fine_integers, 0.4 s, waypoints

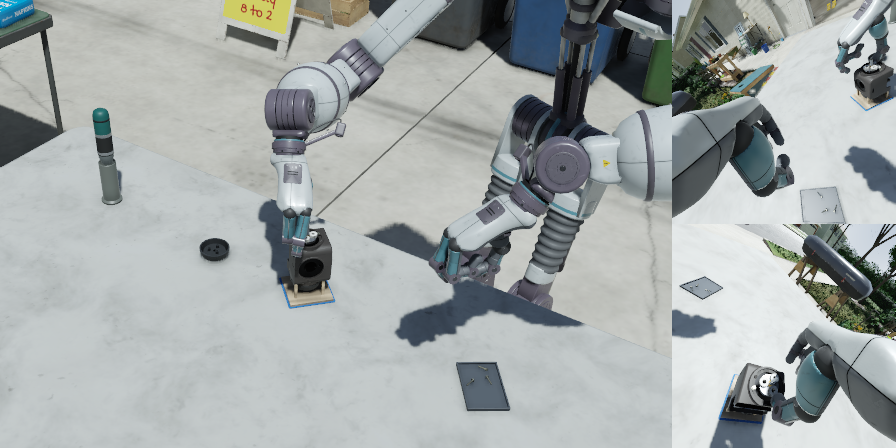R 701 -56 145, 0 0 -100, 64 77 0, 39, tips 22 17 144, 22 99 146, 8 54 92. L 621 298 246, 0 0 -100, -94 34 0, 8, tips 24 -38 133, 26 -78 135, 9 -55 93. Base. Camera 1482 913 1112, -54 -59 -60, -76 64 5
70050,-5613,14509,-10628,-29544,47,3908,2217,1701,14443,2225,9874,14613,839,5423,9239,62100,29765,24582,-18019,25709,3,801,2389,-3807,13311,2627,-7833,13534,863,-5463,9328,0,0,0

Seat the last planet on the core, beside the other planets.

69989,-6173,15800,-10654,-29540,33,3876,2301,1728,14490,2220,9823,14620,841,5409,9199,62127,29780,24531,-18020,25709,2,768,2400,-3778,13314,2597,-7876,13522,895,-5423,9297,0,-1,2
